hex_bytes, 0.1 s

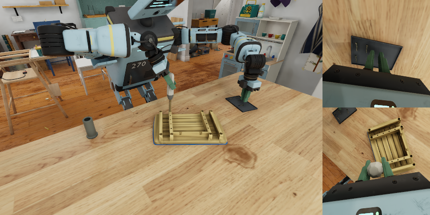R 47 322 676, 51 86 -5, -9 0 -100, 30. L 452 475 806, 1 100 0, 29 0 -96, 13. Base. Camera 506, -1 55 84, 100 1 0

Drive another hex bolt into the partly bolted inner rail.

7F2802817800800800FFD800800800800800800E0B800800800
